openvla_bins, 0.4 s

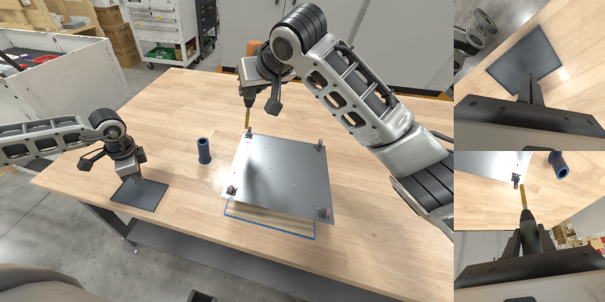R 60 -157 471, -20 5 98, -96 20 -20, 34. L -266 87 561, 0 69 72, -42 -65 63, 2. Base. Head 16 46. Camera 506, 0 -70 -72

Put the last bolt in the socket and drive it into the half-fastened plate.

128 125 124 128 128 128 0 129 127 128 127 133 131 0 128 128 128 128 128
